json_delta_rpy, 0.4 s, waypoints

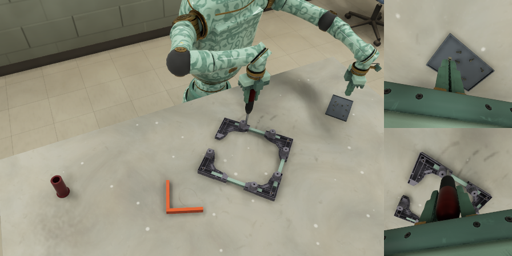R 433 -180 179, 1 0 -100, 31 95 0, 32. L 612 296 65, -1 0 -100, 73 -69 0, 2. Base. Camera 1024 -966 1086, -51 42 -75, 63 78 0

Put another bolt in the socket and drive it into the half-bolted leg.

{"right": {"position": {"x": -0.1, "y": -0.7, "z": -3.2}, "grip": 0.00}, "left": {"position": {"x": 0.4, "y": 0.1, "z": -0.6}, "rotation": {"roll": 0.0, "pitch": 0.0, "yaw": 0.1}, "grip": 0.00}, "base": {"forward": 0.0, "left": 0.1, "turn_left": 0.0}}
